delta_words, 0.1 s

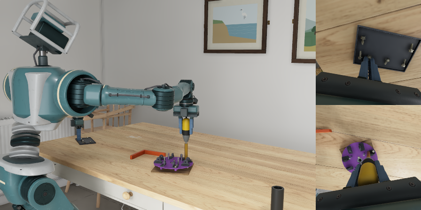R 131 371 1694, 1 100 1, 94 -1 -33, 36. L -477 527 2214, 0 100 0, 35 0 -94, 4. Base. Camera 543, 0 14 99, 100 0 0

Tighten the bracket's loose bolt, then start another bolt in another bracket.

R down 7 tipaway 0 close 36 L right 0 close 4 B500500500
